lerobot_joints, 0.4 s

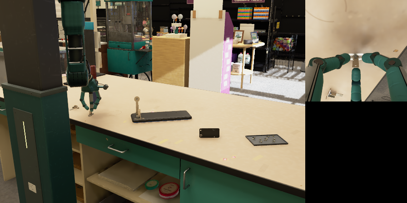R joints -50 4 93 -35 -76 -118, 356 236 42, 0 0 -100, -99 16 0, 27, tips 0 -22 152, 19 11 153, -19 11 152. Torso joints 743. Base. Camera -728 -957 543, 78 56 -28, 58 -81 -1
{"j1.pos": -50.1, "j2.pos": 3.9, "j3.pos": 92.5, "j4.pos": -34.7, "j5.pos": -76.0, "j6.pos": -118.5, "grip.pos": 18, "thumb_x.pos": 0.0, "thumb_y.pos": -22.0, "thumb_z.pos": 152.4, "index_x.pos": 19.1, "index_y.pos": 11.0, "index_z.pos": 152.5, "middle_x.pos": -18.6, "middle_y.pos": 10.7, "middle_z.pos": 152.3, "t1.pos": 742.6, "forward.pos": 0.0, "left.pos": 0.0, "turn_left.pos": 0.0}

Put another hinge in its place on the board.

{"j1.pos": -50.1, "j2.pos": 3.9, "j3.pos": 92.5, "j4.pos": -34.7, "j5.pos": -76.0, "j6.pos": -118.5, "grip.pos": 10, "thumb_x.pos": 0.0, "thumb_y.pos": -14.8, "thumb_z.pos": 152.5, "index_x.pos": 12.3, "index_y.pos": 7.0, "index_z.pos": 152.6, "middle_x.pos": -13.3, "middle_y.pos": 7.5, "middle_z.pos": 152.5, "t1.pos": 742.6, "forward.pos": -0.1, "left.pos": 0.0, "turn_left.pos": 0.0}
